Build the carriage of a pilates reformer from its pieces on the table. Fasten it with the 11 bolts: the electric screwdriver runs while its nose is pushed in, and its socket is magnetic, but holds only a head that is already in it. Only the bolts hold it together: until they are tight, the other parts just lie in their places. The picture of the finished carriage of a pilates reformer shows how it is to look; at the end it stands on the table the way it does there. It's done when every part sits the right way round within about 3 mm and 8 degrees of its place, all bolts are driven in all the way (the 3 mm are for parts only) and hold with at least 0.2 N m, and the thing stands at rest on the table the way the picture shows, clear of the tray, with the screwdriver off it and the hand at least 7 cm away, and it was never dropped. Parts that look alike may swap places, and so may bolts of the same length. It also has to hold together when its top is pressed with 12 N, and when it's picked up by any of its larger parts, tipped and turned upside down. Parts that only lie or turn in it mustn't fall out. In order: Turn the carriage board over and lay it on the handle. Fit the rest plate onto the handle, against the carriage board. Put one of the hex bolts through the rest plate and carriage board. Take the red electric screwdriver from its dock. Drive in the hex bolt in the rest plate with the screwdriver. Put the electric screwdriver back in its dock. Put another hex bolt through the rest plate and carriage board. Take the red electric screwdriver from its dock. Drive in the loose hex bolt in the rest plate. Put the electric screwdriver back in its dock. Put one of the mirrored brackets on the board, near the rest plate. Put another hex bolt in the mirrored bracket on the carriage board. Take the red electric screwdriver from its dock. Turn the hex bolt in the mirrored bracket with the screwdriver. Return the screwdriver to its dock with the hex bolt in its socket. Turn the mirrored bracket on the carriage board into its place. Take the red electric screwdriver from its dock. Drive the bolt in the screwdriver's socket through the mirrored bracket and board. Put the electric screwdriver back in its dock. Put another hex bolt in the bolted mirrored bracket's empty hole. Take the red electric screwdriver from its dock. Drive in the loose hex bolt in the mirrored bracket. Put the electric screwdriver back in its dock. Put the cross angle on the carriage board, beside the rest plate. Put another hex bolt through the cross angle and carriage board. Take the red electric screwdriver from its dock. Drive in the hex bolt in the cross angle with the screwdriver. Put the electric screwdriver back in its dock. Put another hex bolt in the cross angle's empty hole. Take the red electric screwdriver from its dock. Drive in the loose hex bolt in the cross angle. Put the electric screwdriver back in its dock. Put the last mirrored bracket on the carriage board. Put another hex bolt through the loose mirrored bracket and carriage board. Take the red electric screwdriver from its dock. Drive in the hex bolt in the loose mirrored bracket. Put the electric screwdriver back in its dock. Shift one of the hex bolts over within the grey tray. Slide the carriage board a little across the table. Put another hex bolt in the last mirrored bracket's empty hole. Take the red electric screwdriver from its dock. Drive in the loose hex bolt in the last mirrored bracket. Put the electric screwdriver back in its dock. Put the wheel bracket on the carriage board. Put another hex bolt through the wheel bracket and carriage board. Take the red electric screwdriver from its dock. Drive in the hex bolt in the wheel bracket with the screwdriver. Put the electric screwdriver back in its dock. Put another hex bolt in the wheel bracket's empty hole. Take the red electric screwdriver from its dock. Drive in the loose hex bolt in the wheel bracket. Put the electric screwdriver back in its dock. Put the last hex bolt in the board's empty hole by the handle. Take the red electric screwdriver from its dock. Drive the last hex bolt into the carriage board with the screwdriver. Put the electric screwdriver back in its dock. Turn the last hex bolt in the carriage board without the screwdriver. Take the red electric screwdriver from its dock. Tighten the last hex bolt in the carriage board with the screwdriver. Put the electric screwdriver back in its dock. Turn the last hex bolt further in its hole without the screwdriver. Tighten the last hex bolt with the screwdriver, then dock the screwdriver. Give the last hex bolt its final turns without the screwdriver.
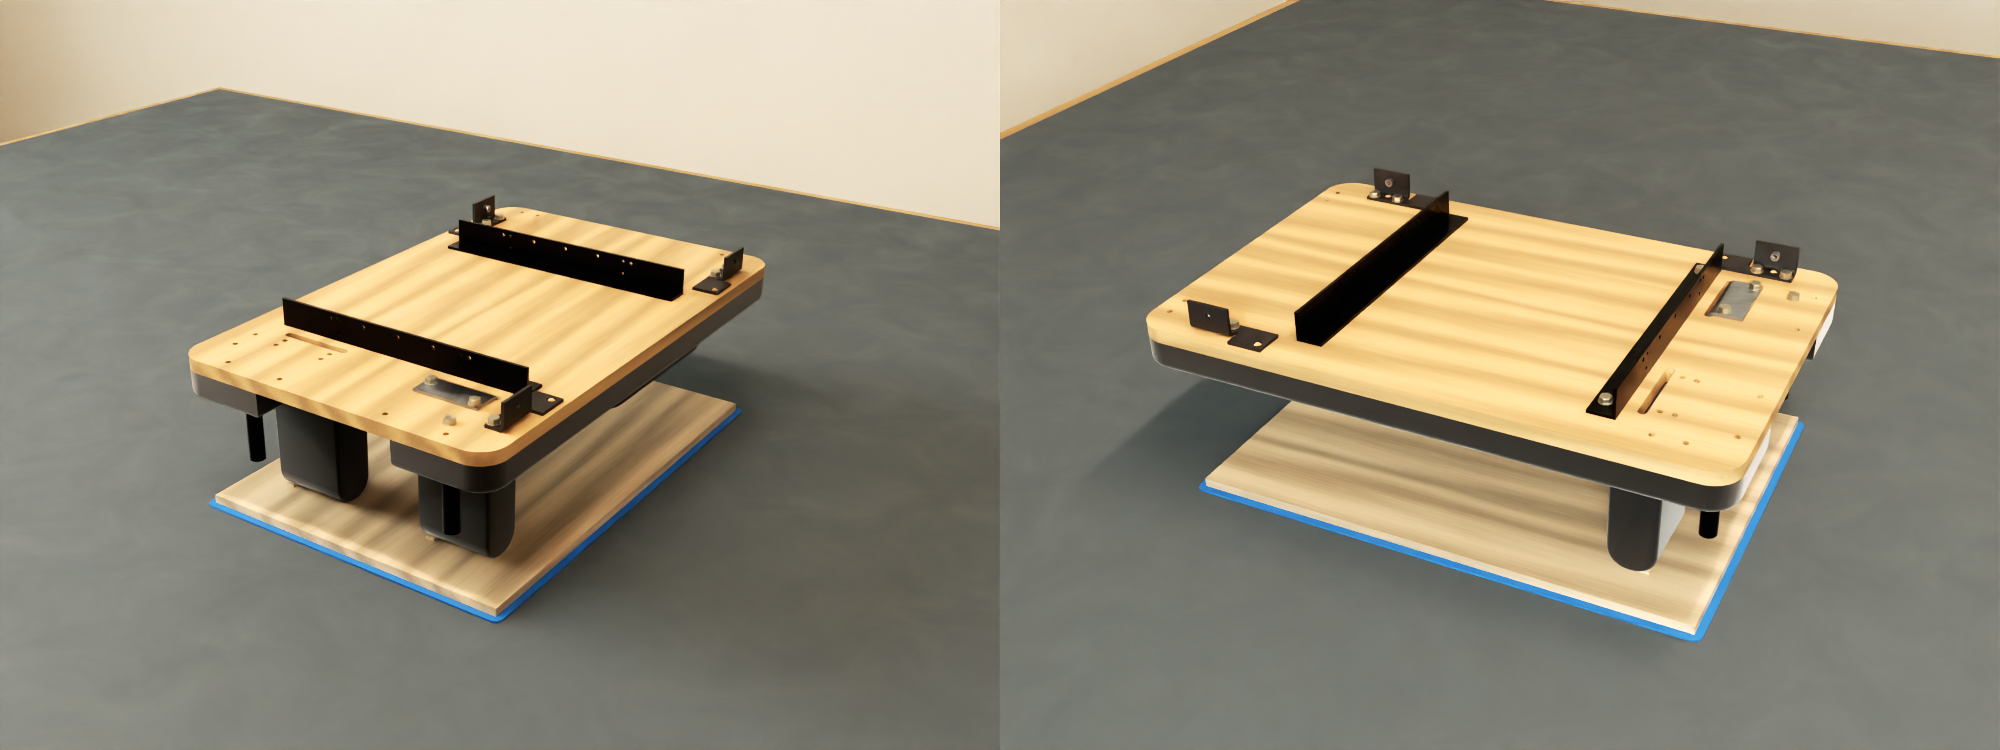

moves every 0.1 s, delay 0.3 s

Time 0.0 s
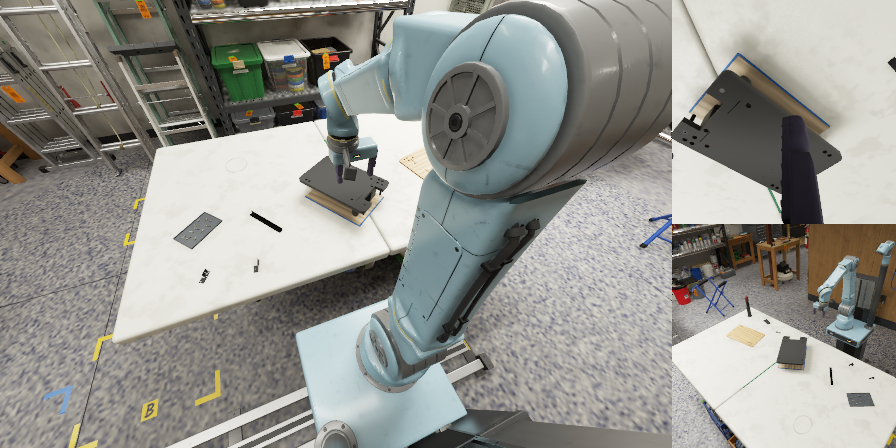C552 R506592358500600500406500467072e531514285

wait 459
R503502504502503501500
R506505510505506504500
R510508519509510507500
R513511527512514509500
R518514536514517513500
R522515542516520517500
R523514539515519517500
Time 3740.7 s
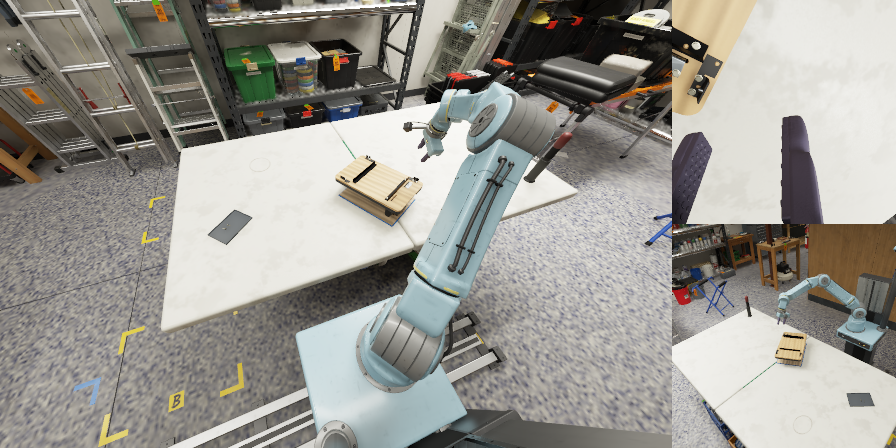C552 R584619434486592536496463593046e576550340

R537483478491523517500e520505490
R533485482491521515500
R530486485492519513500
R523490488494514510500
R517494490495510507500
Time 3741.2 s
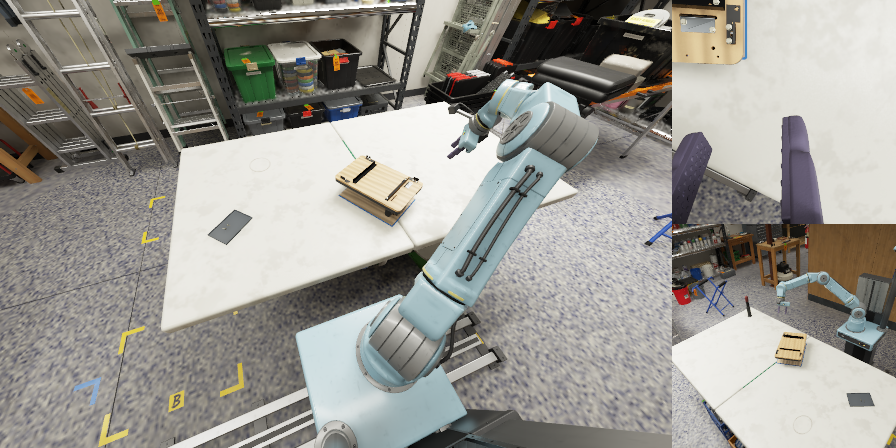C552 R606609421471590533548484586046e586550331

R509497495498505504500
hold
R499500500500500500500
R499500500
hold
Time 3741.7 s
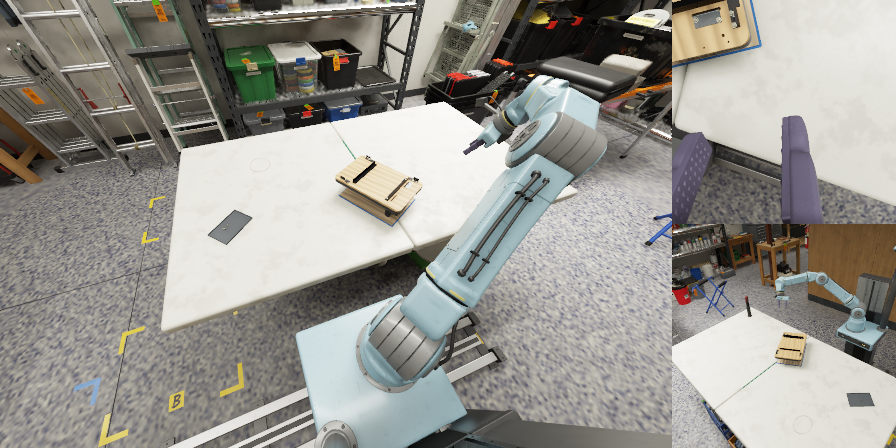C552 R616604416464588532566499576046e592553330

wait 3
B500499500
B500494500
B500486500
B500478500
B500470501
B500463501
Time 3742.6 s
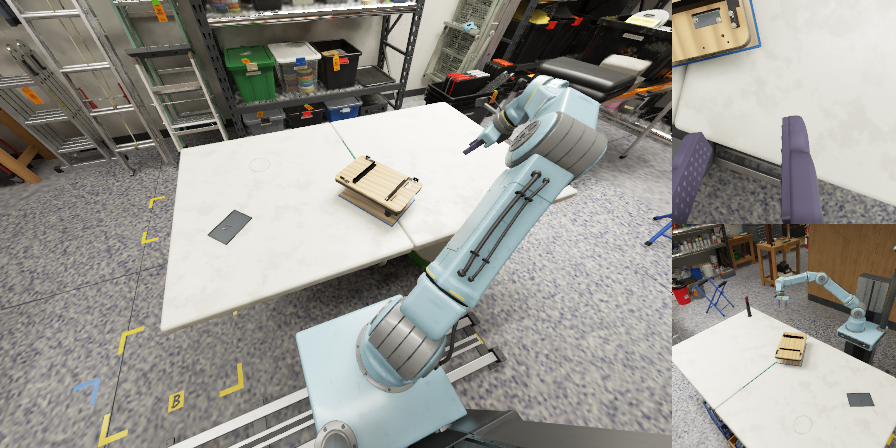C552 R616604416465588532566499576046e592553330

B500456501
B500450500
B500445500
B500441501
B500437501
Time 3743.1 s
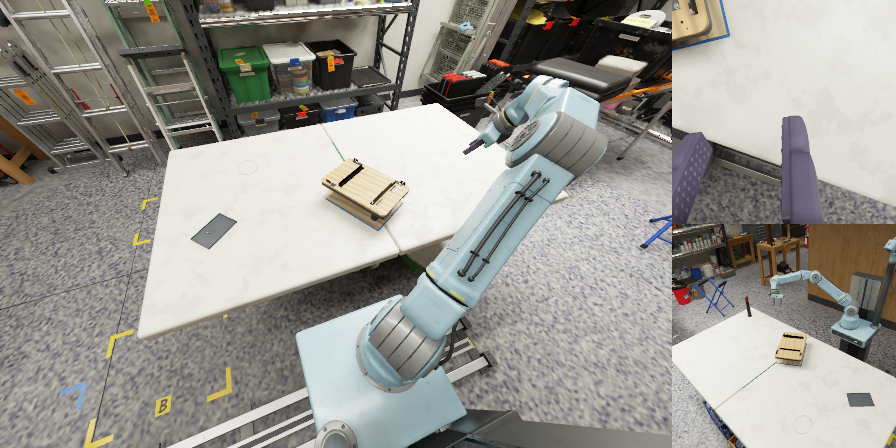C552 R616604416465588532566499576046e592553330

B500434501
B500433501
B500432501
B500432501
B499434501
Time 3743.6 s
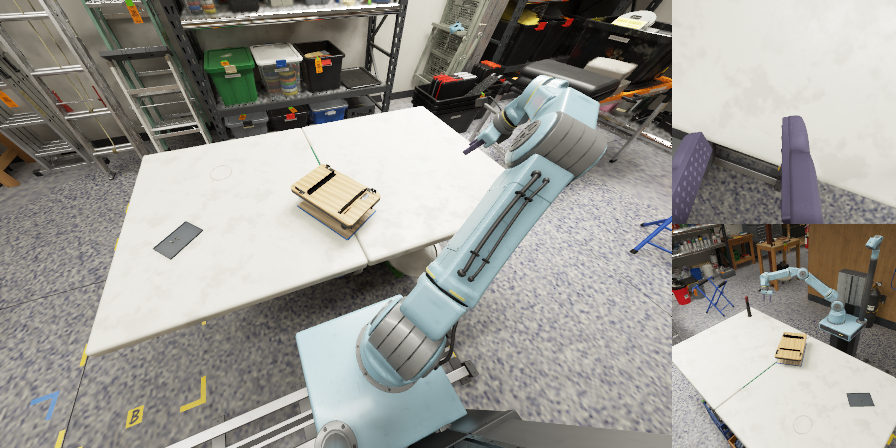C552 R615605416465588532566499576046e592553330

B499436501
B500439501
B500445501
B500449500
B500453500
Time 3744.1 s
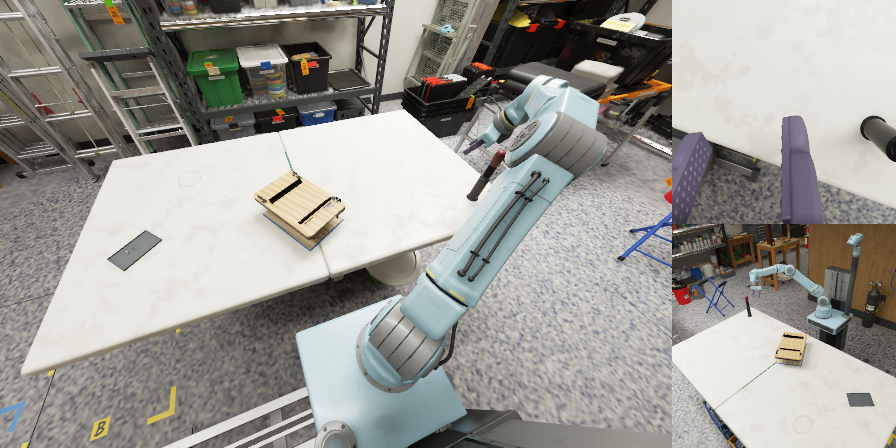C552 R615604416465588532565499576046e592553330

B499461501
B499468501
B500476500
B500483500
B500491500
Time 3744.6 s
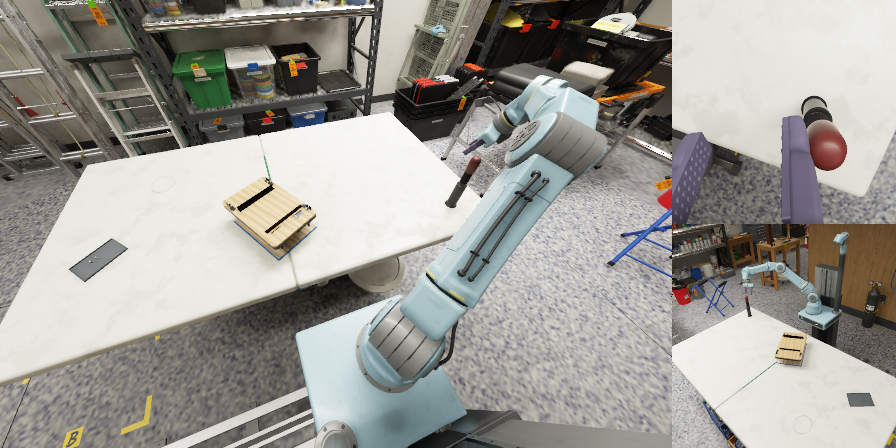C552 R615605416464588532565499576046e592553330

hold
hold
hold
hold
hold
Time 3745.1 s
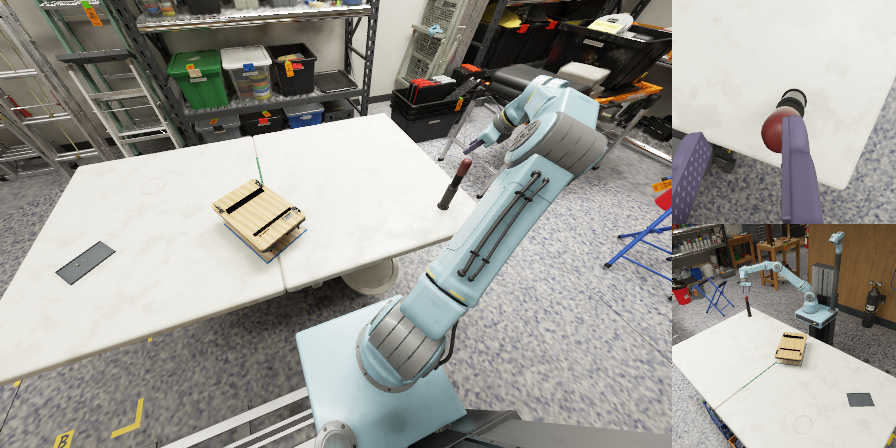C552 R615605416465588532565499576046e592553330

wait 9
R504501500
R509503500500501500500
R511508500
R508513499
R504513499
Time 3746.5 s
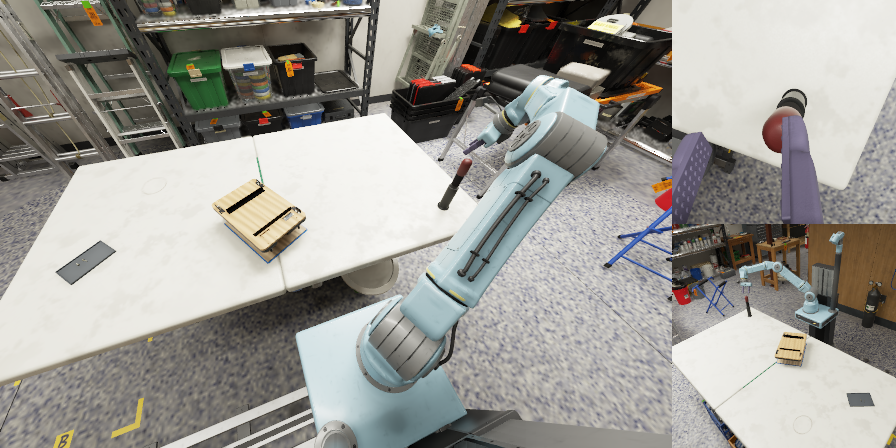C552 R616605416465588532565499576046e592553330

R501509500
R500505500
R500504501
R500502500
hold
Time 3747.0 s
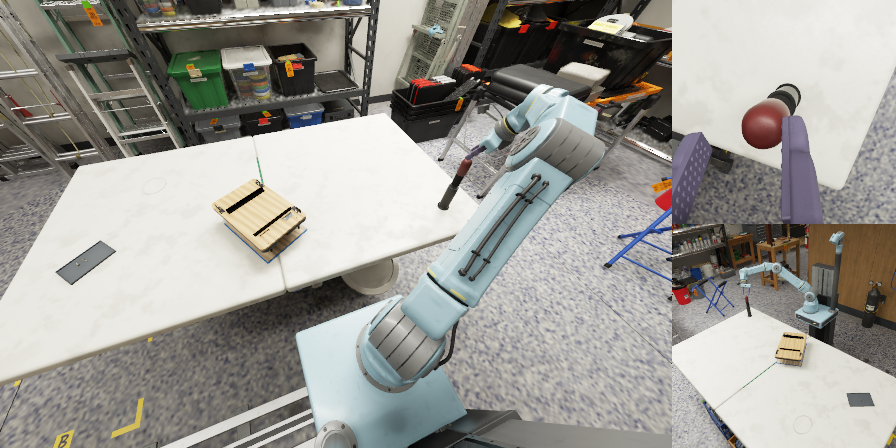C552 R619610416465588532566499575046e594556331

hold
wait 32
R500501500
R500505501
R500510501
R501514501
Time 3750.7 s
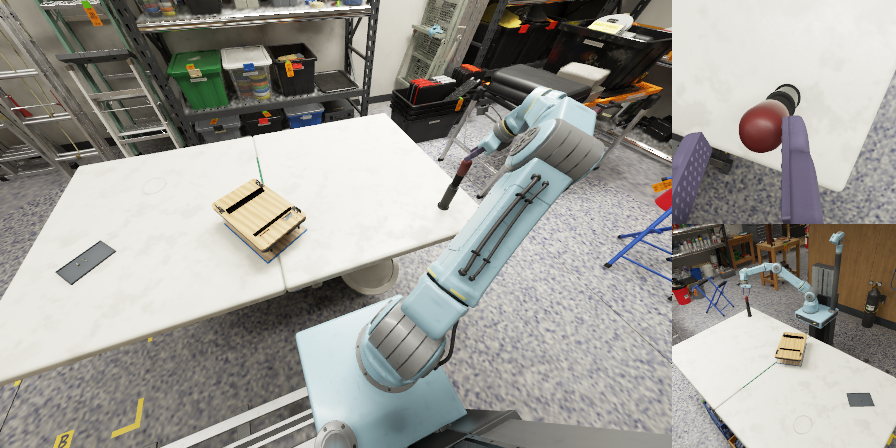C552 R619611416465588532566499575046e594556331

R501515500501500499500
R501513500
R500509501
R500509501
R500509500
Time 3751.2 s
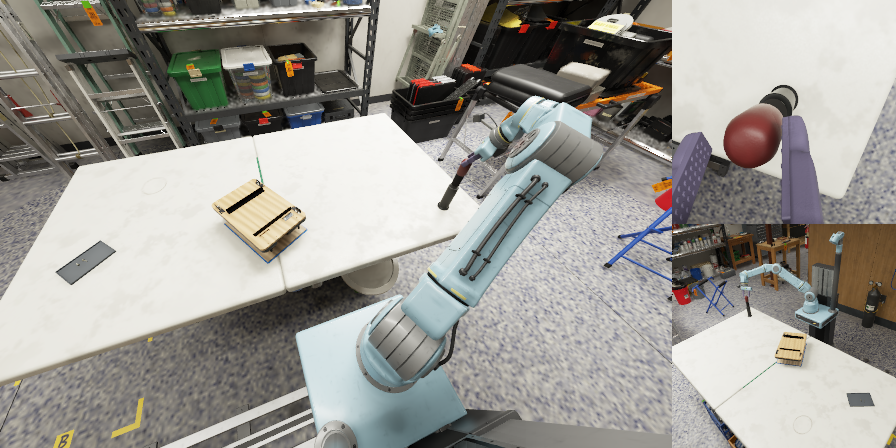C552 R620617416466588533566498575046e595557331

R500509499
R500510500
R500510501
R500508501
R499506499
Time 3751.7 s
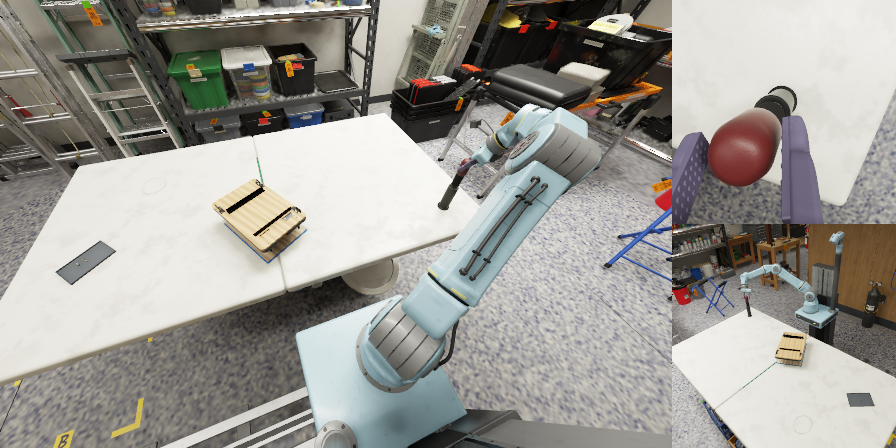C552 R620622416466588533566498575046e596558332

R498503498
R498500498
R499500498
hold
hold
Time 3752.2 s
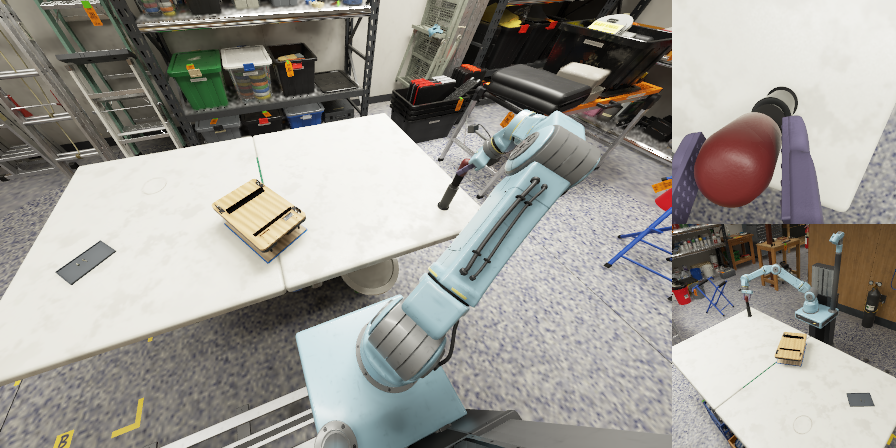C552 R619625416466588533566498575046e596559332

R499500500500500500480
hold
R500500500
hold
hold
hold
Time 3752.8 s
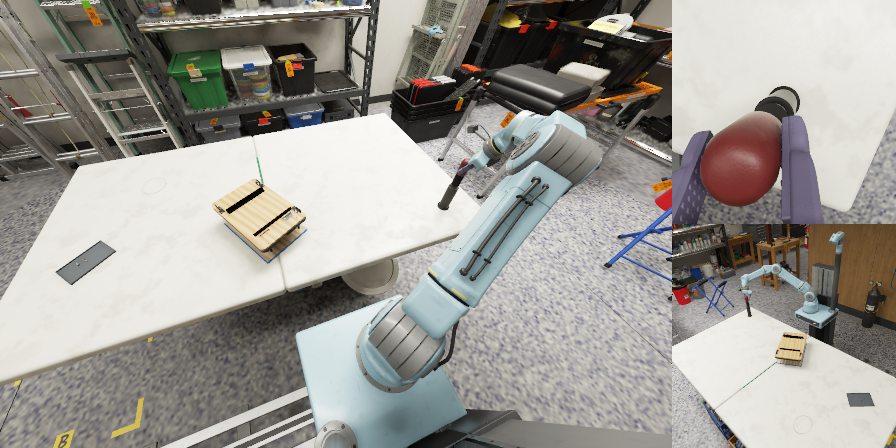C552 R619626416466588533566498575035e596559332

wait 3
R500497500
R499493500
R499491499
R500492499
R501495500
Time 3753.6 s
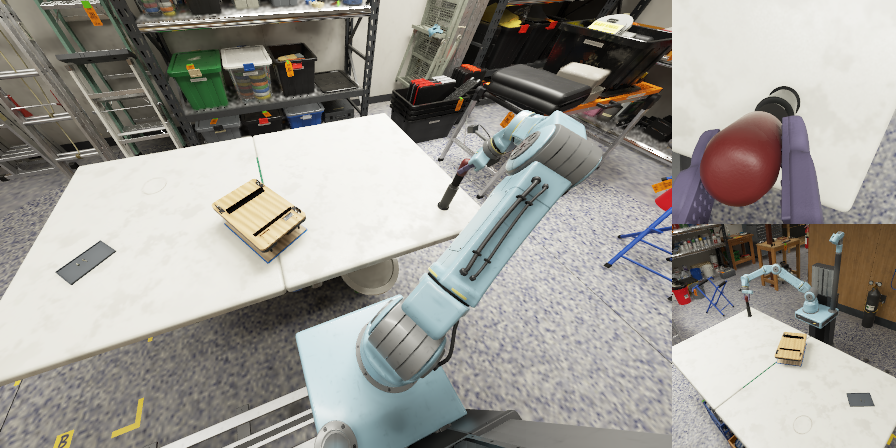C552 R619625415465588533566498575035e596559331

R501497500
hold
hold
hold
hold
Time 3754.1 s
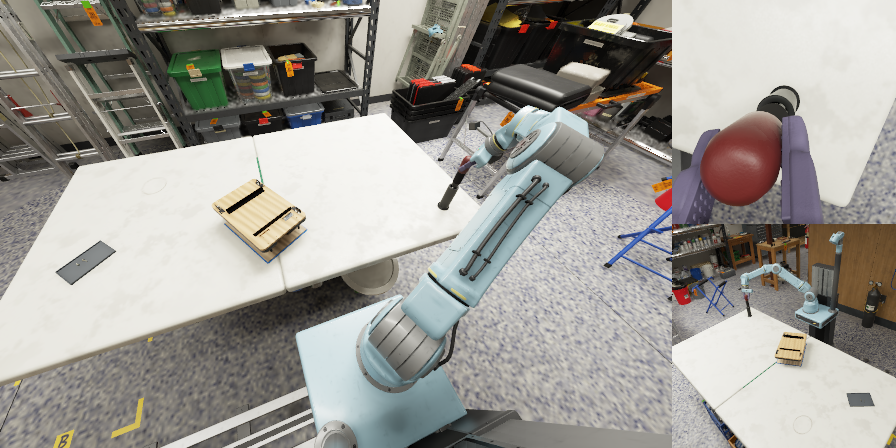C552 R619622415466588533566498575035e596558331

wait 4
R500496500
R499489500
R499480499
R501472499
R502465500e498495497
R500460499
R500460499
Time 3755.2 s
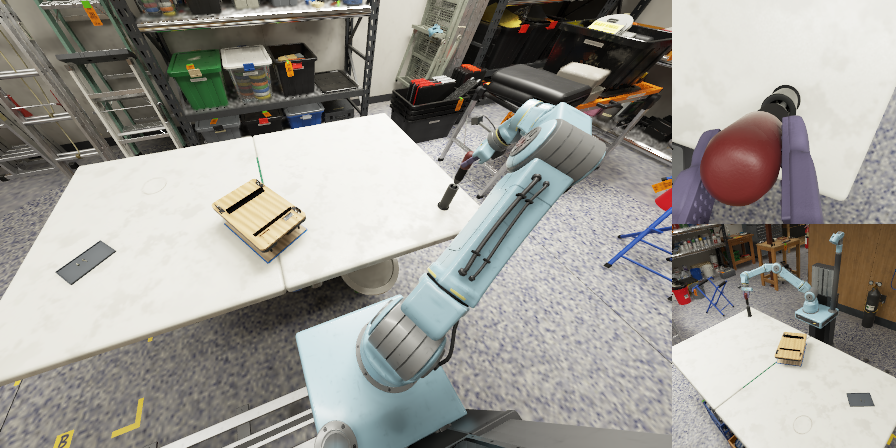C552 R619617415466588533566498575035e595556331

R500462500
R501469500
R500476500
R494481501
R484483501
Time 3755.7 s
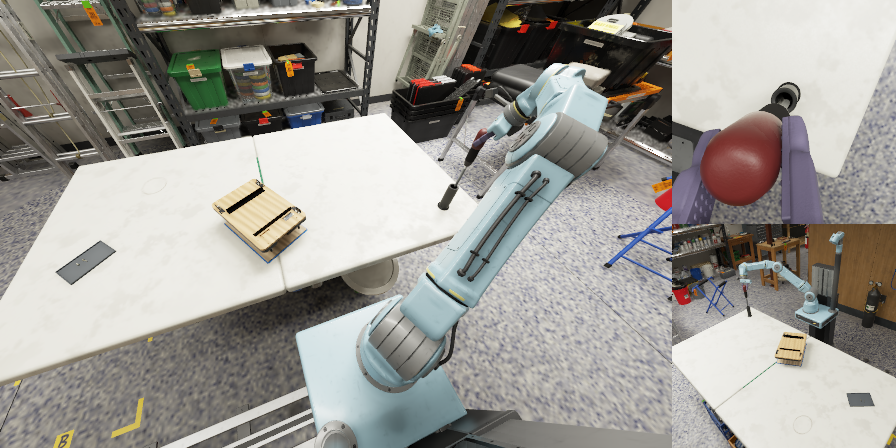C552 R619596415466588533566498575034e592553330

R471486501
R458494501
R450500501
R447500500499501501500e476475487
R446499500
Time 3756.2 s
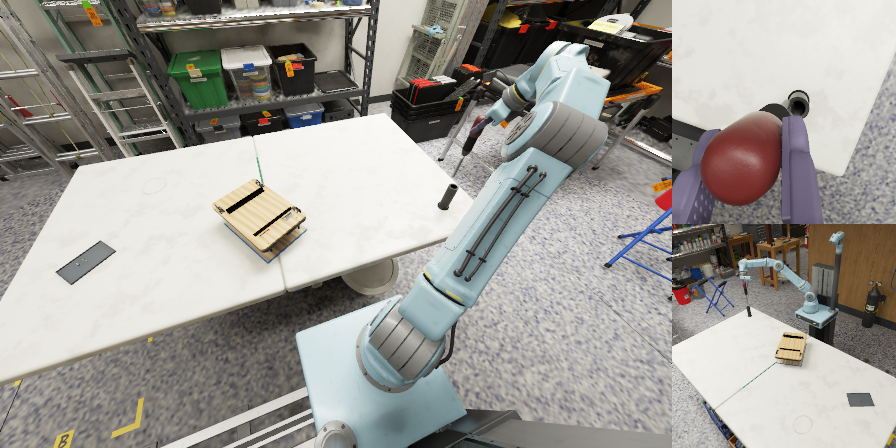C552 R610587416466588533566498575034e587548330

R445500501
R446502502
R449502501
R448501499
R446500499
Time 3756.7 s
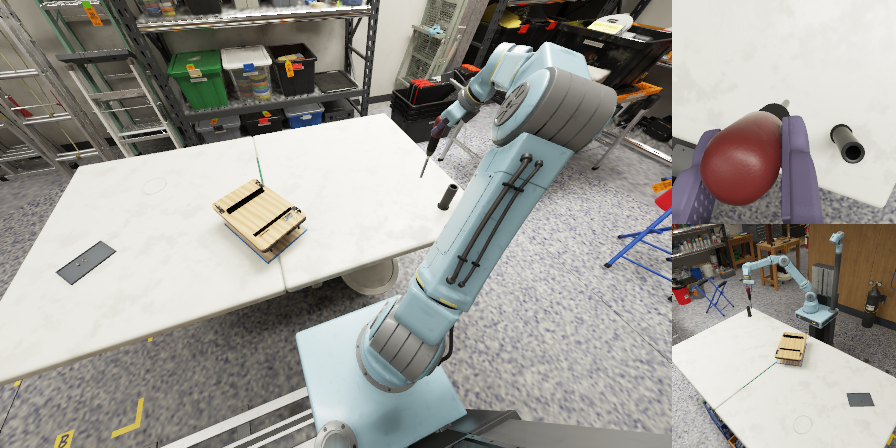C552 R581588417466588533567499574034e573535324

R448501500e481493496
R450503501
R452502501
R448501500
R447502499
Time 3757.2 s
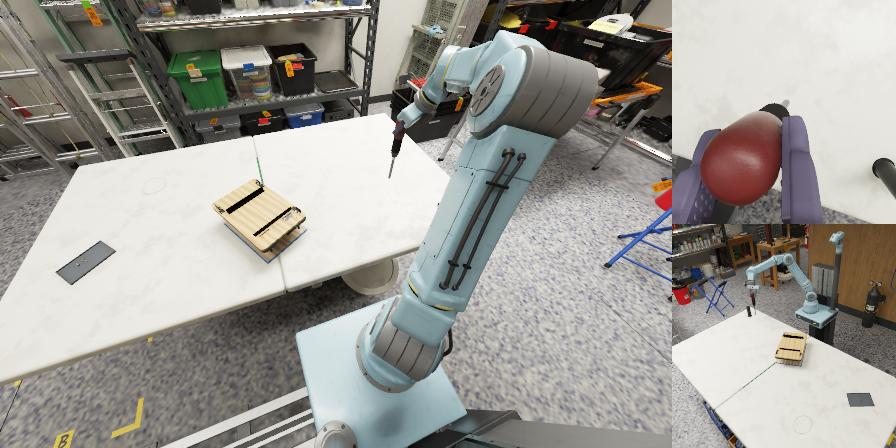C552 R552590417465588533567499574034e560529321

R448502500
R449502501
R448501502
R448501503e482503508
R448502504
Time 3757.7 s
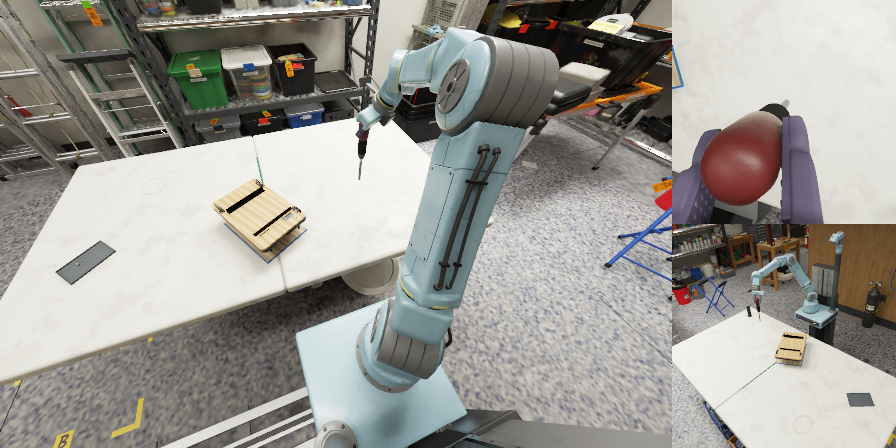C552 R523591418465588533567499574034e548527322

R448502503
R447501501
R447499499
R446499498
R447499499500501501500
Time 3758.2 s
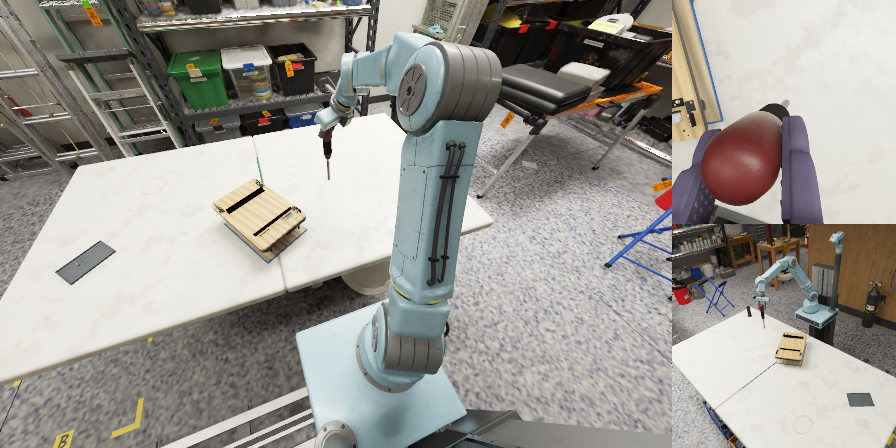C552 R494593420465588532567499574034e537529327

R448500501e474511511
R448501502500500500500
R447502503
R446502502
R447501500
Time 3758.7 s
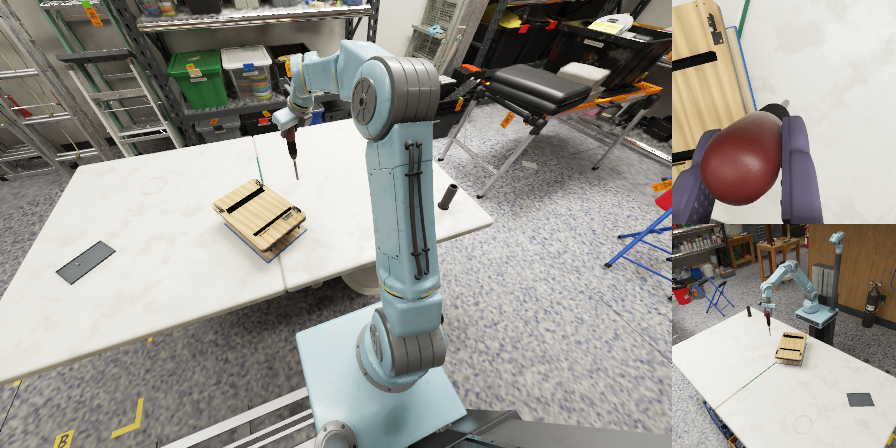C552 R465593420465588532568500574034e522533332

R451501500
R456501500
R464502500
R475503500
R484504500
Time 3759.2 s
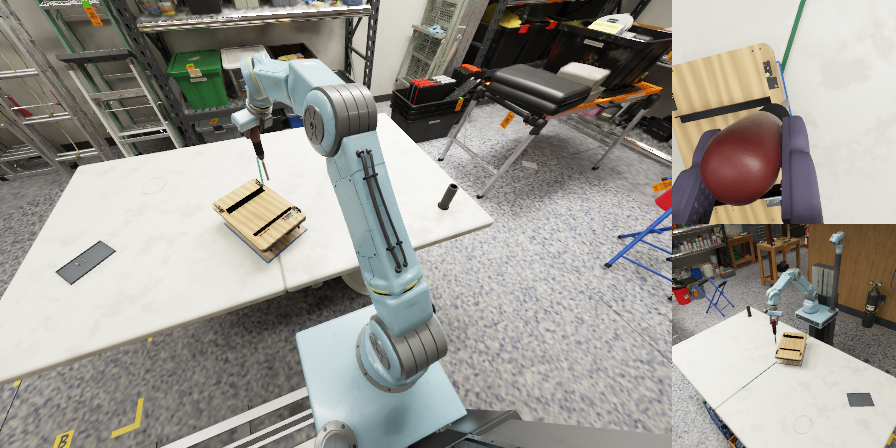C552 R437594421465588532567500574034e503543338

R493505500
R499505499
R501503500
R501502500e504499503
hold
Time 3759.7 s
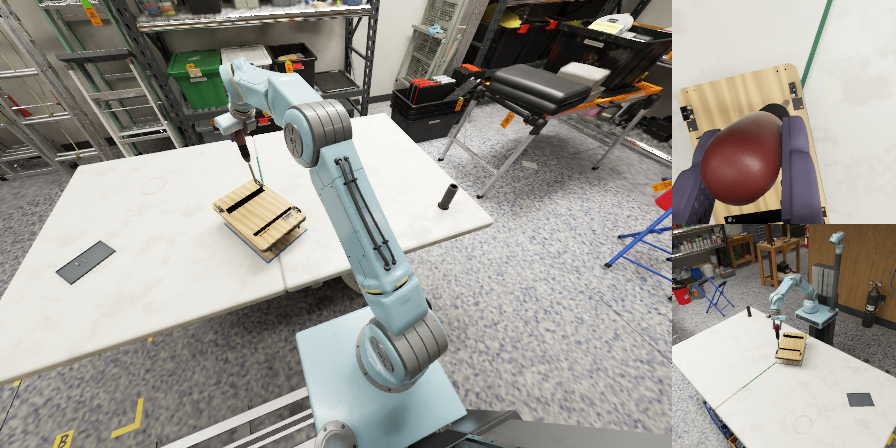C552 R426597421465588532567499574034e494550340

hold
hold
hold
hold
hold
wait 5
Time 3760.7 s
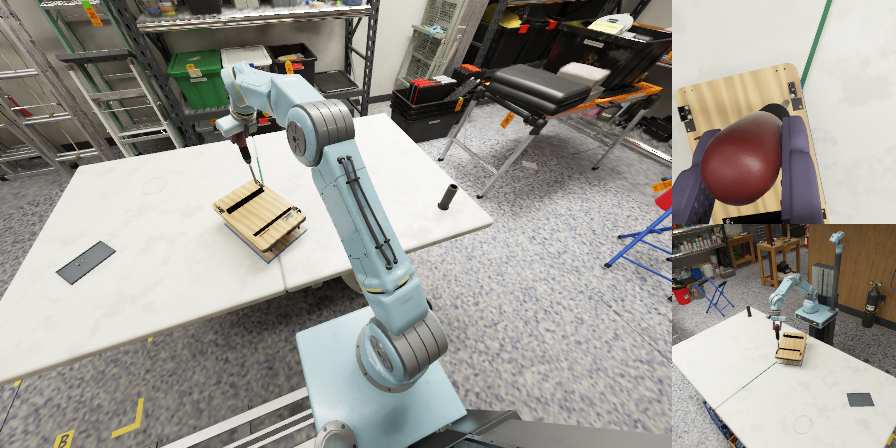C552 R427598421465588532567499574034e495550341

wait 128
R501499501
R502498505500500501500
R503499508
R503501506501500501500
R501503502
R500502500
R500502500
hold
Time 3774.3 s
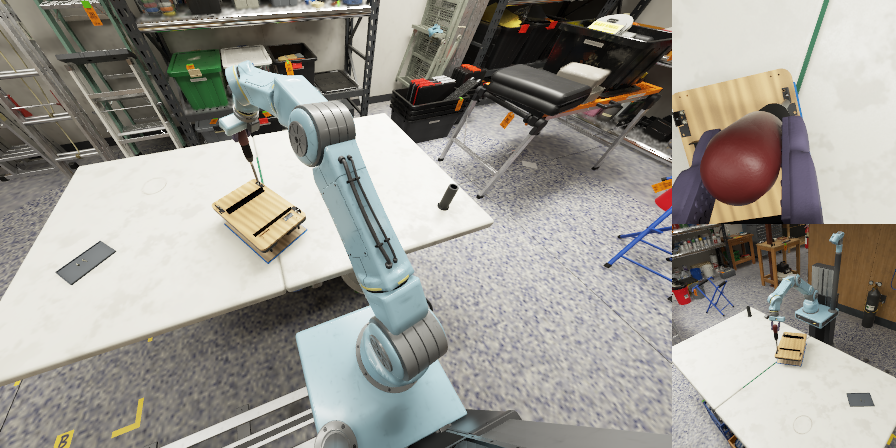C552 R428599424464587533567500574034e496552342

hold
hold
hold
hold
hold
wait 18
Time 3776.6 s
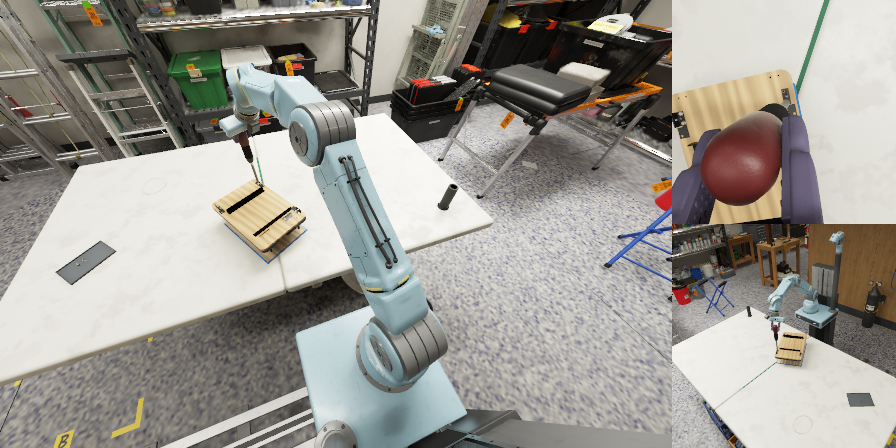C552 R428599424464587534567499574034e496551342

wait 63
R499500499
R499500498499500499500
hold
hold
hold
hold
hold
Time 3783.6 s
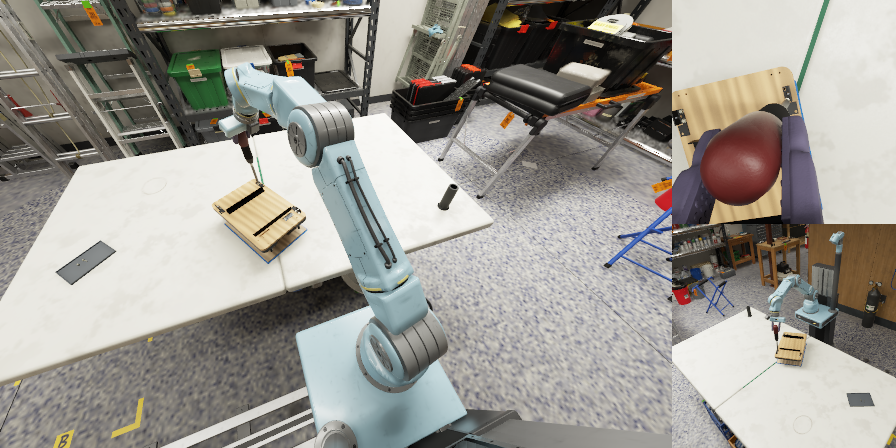C552 R427600423465588533567499574034e495552342

hold
hold
R500499500
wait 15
R500499499501500500500
hold
R499498498501500500500
R500499498
hold
hold
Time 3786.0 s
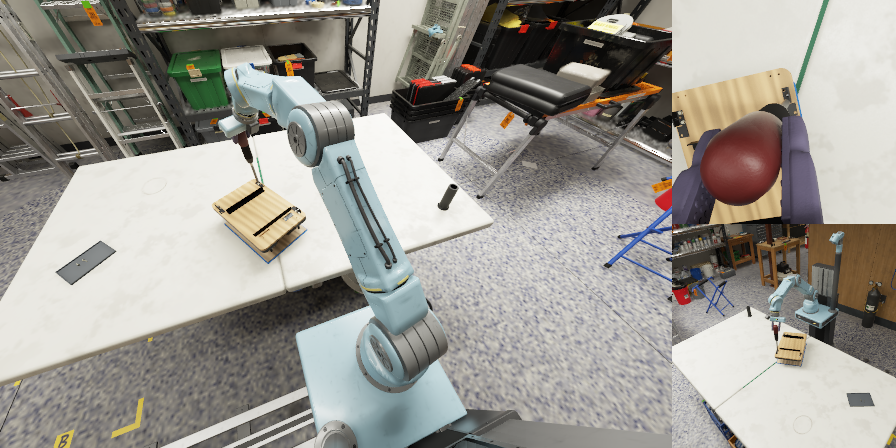C552 R427599423465587534567499574034e495551342

hold
hold
hold
R500499500
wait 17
R501499500500500501500
R501499501
hold
hold
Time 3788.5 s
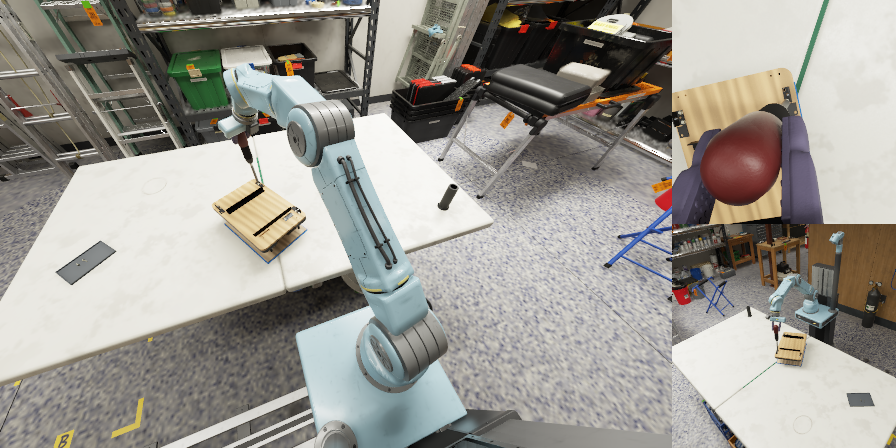C552 R427599423465587534567498574034e495551341

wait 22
R501499500
R501500501
hold
hold
hold
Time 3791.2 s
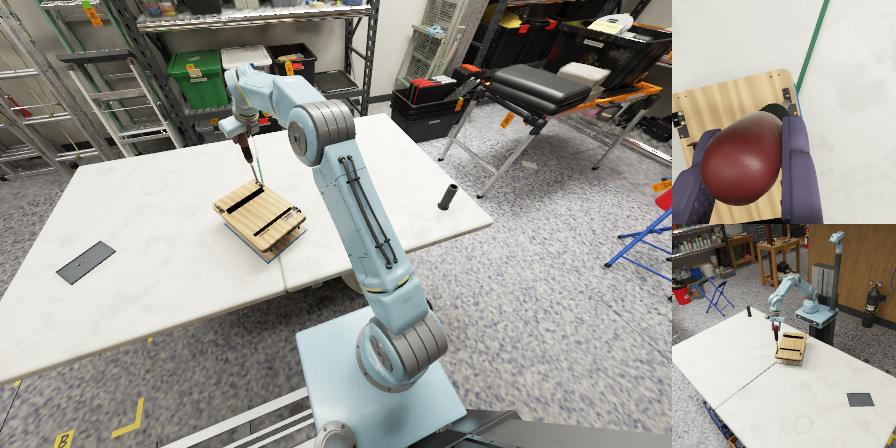C552 R428600423464587534567499574034e496551342

hold
hold
hold
hold
hold
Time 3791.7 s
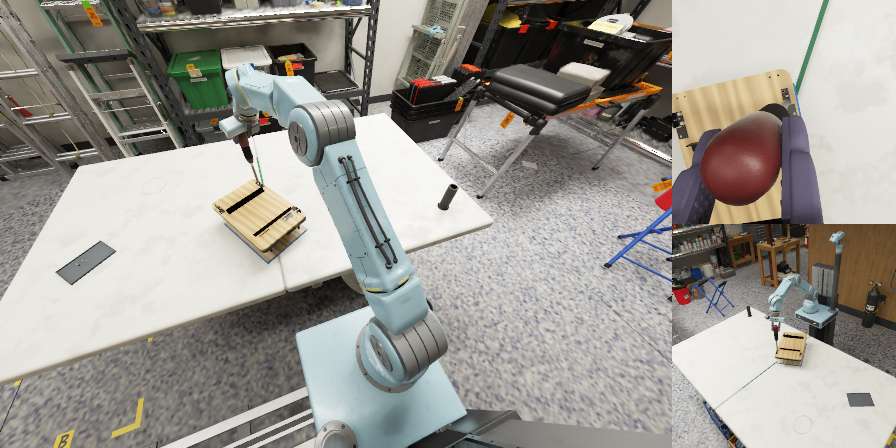C552 R428600423464587534567499574034e496551342

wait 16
R501499498500500501500
hold
hold
hold
hold
hold
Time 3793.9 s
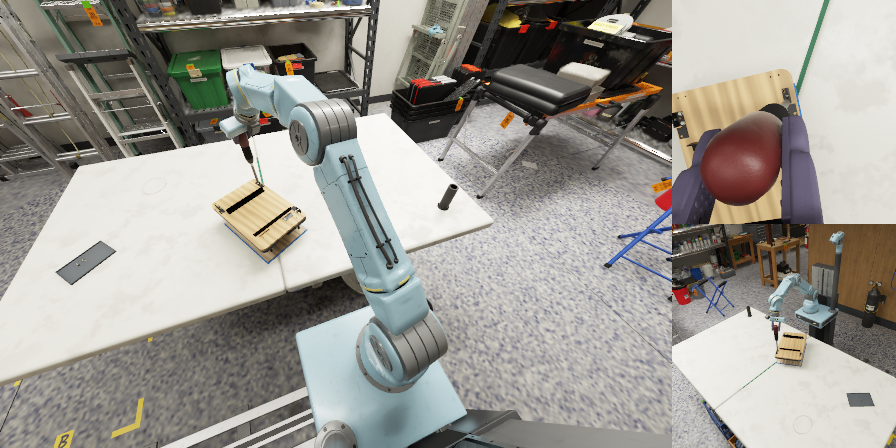C552 R428600423464587534567499574034e496550342

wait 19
R501500500
R501503500e501504500
R500503499
hold
hold
hold
hold
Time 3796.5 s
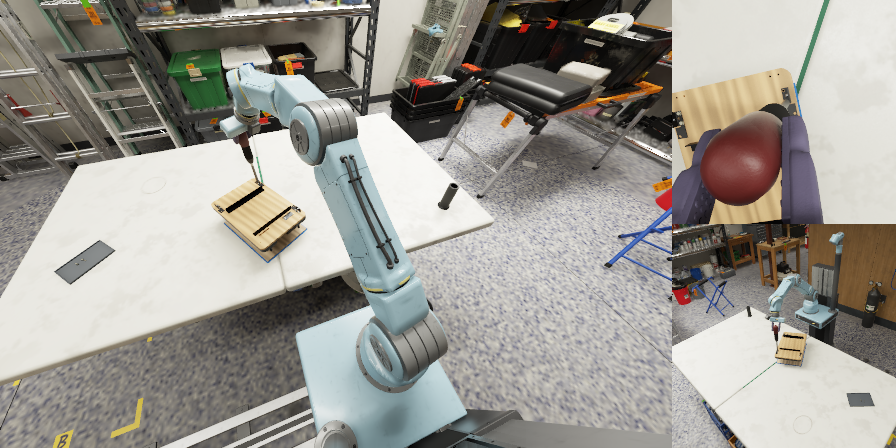C552 R428599423464587534567499574034e496550341

hold
hold
hold
hold
hold
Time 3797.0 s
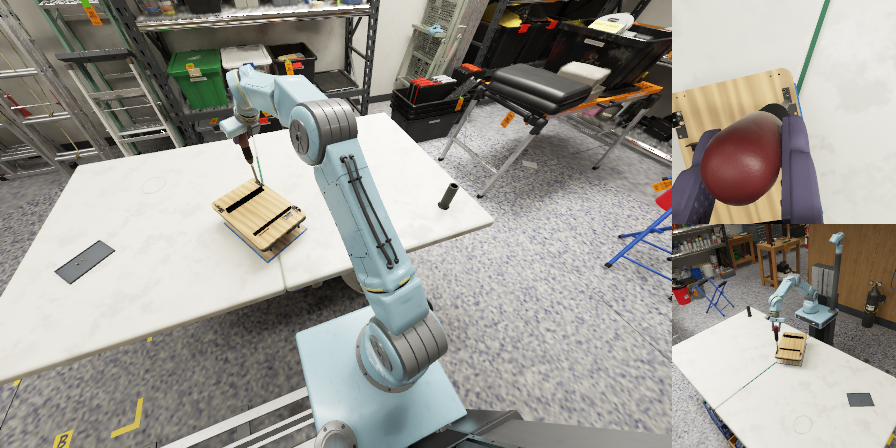C552 R428600423464587534567499574034e496550341

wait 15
R500499500
hold
R499499500
R499499500
hold
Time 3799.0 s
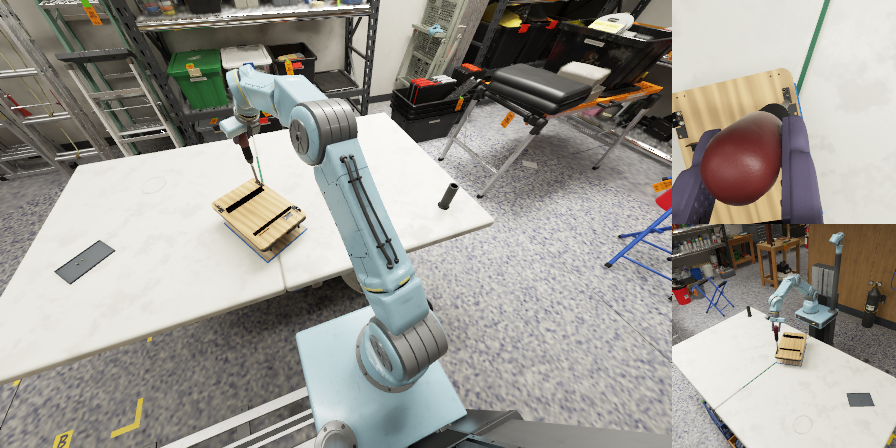C552 R428600423464587534567499574034e496550341

R500500500500500501500
hold
R500499500
hold
hold
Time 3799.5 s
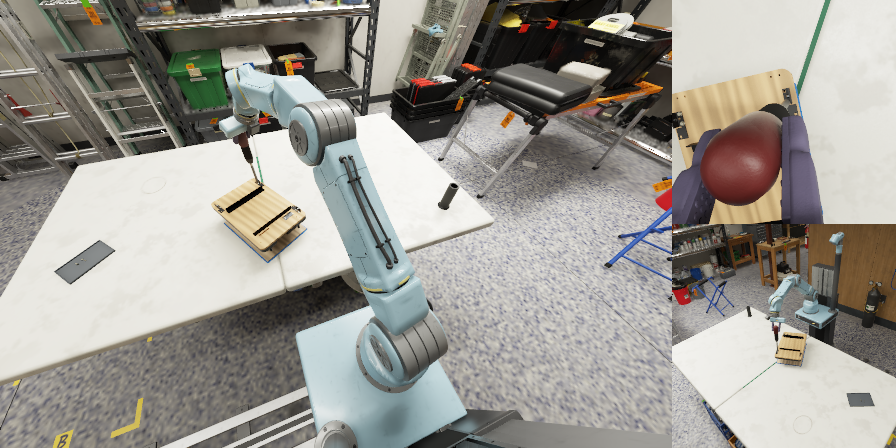C552 R427600423464587534567499574034e496551342

hold
R500499500
hold
hold
hold
hold
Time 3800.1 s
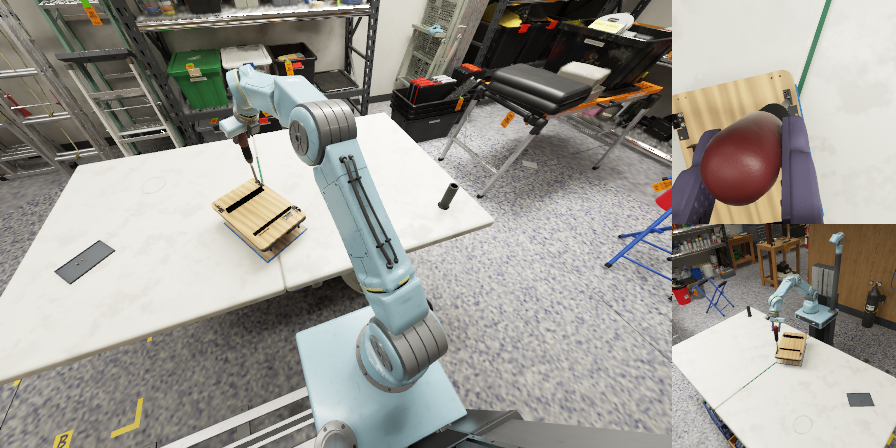C552 R427600423463587534567499574034e496551342

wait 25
R500499500499500500500
R500499501499500499500
hold
hold
hold
R500499500
hold
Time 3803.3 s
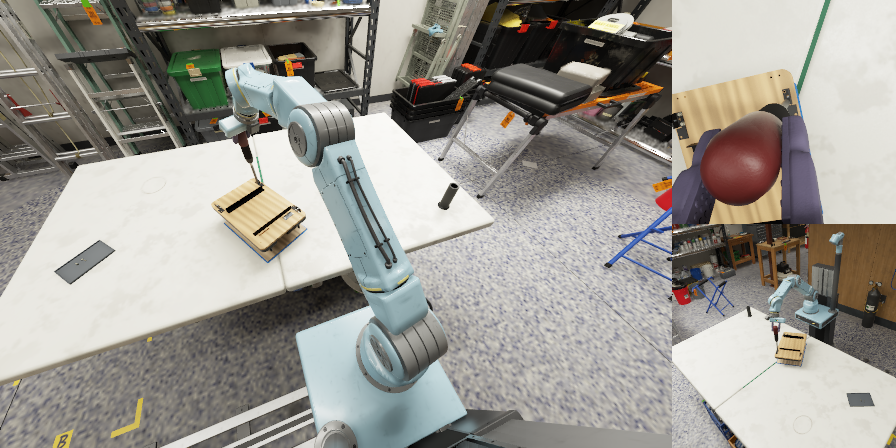C552 R427600424464587533567499574034e495552342

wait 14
R501499499
R501499498500500501500
R501499498
hold
hold
hold
hold
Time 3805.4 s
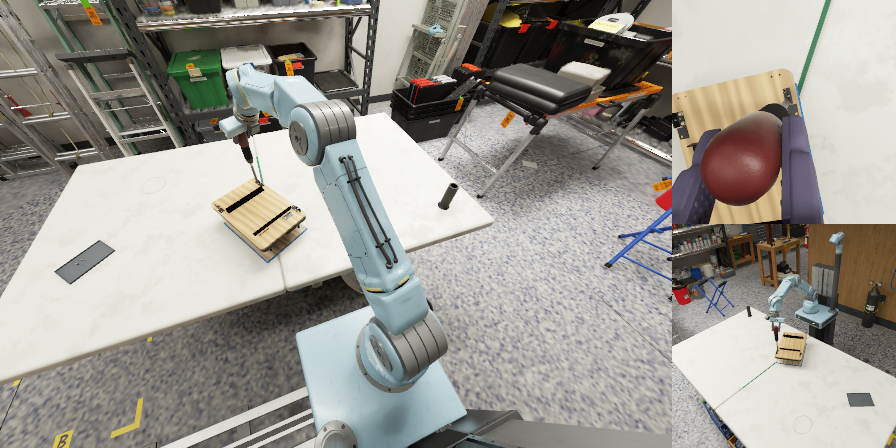C552 R428600423464587534567500574034e496551342

hold
hold
hold
hold
hold
hold
hold
hold
hold
hold
hold
hold
hold
hold
hold
hold
hold
hold
hold
R500500500
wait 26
R500500499
hold
hold
hold
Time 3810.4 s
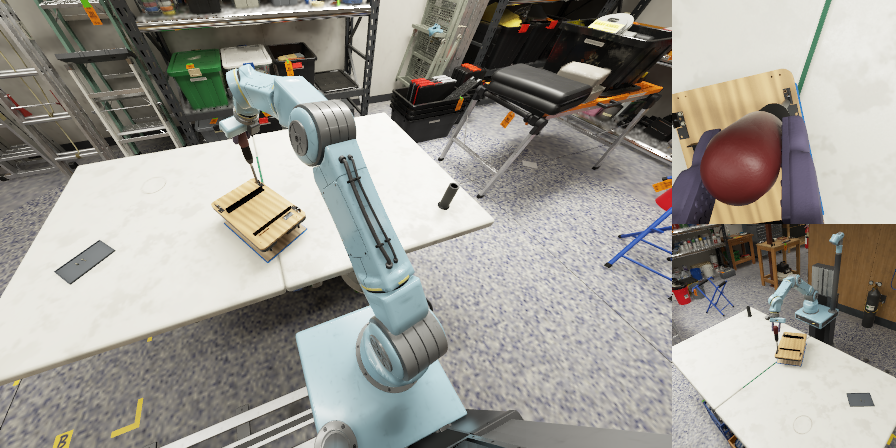C552 R427600423464587534567500574034e496551342

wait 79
R500500500
hold
hold
hold
hold
hold
hold
hold
hold
hold
hold
hold
hold
hold
hold
hold
hold
hold
hold
hold
hold
hold
hold
hold
hold
hold
hold
hold
hold
hold
hold
hold
hold
hold
hold
hold
hold
hold
hold
hold
hold
hold
hold
hold
hold
hold
hold
hold
hold
hold
hold
hold
hold
hold
hold
hold
hold
hold
hold
hold
hold
hold
R500499500
R500498500
hold
R500498500
R500498500
hold
hold
hold
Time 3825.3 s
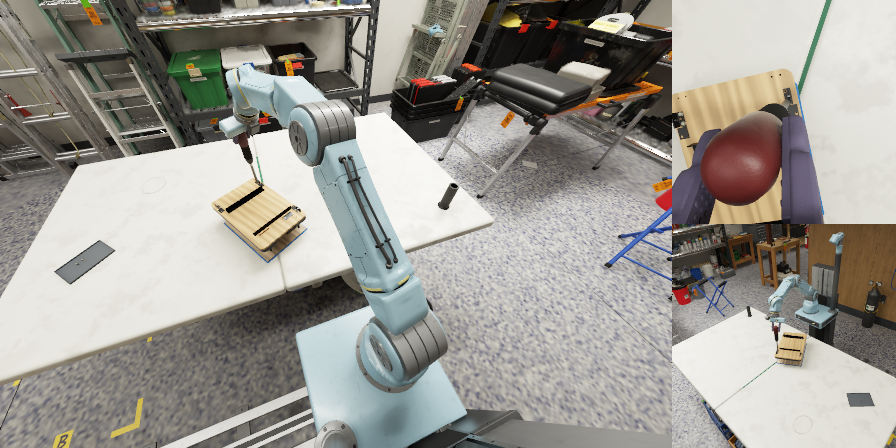C552 R427600423464587533567500574034e496551342

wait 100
R500499500
R500500501
R500500501
hold
hold
hold
hold
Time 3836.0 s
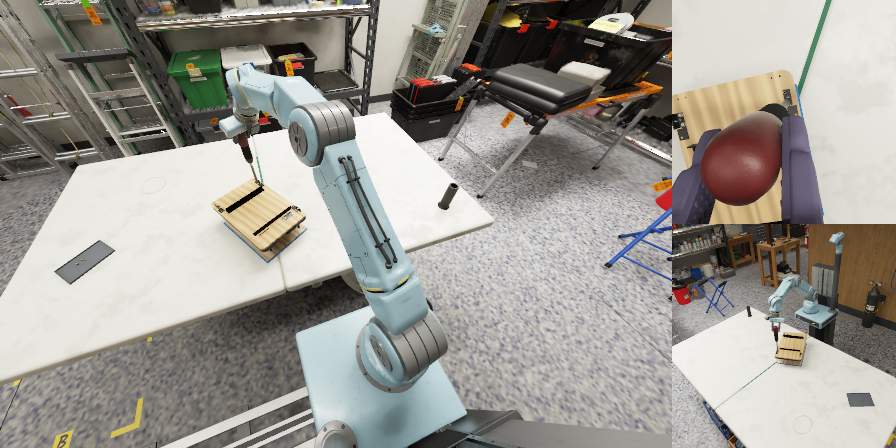C552 R427600424464587533567500574034e496551342

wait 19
R501499500500500501500
R502499500
hold
hold
R500499500
hold
hold
hold
hold
hold
